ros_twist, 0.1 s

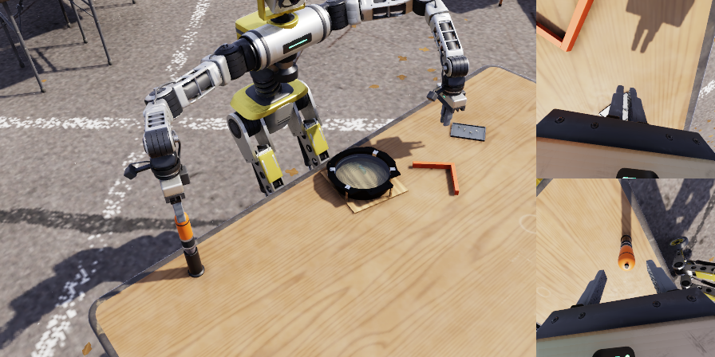R 390 -631 269, 0 0 -100, -95 32 0, 70. L 485 323 92, -1 0 -100, -93 37 1, 9. Base. Camera 1278 -940 1188, -61 40 -68, 61 79 -8

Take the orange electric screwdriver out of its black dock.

right_twist: {linear: {x: 0.000, y: 0.000, z: 0.000}, angular: {x: 0.00, y: 0.00, z: 0.00}}
right_gripper: {position: 0.070}
left_twist: {linear: {x: 0.030, y: 0.071, z: -0.024}, angular: {x: 0.01, y: -0.03, z: 0.69}}
left_gripper: {position: 0.010}
cmd_vel: {linear: {x: 0.000, y: 0.000}, angular: {z: 0.00}}
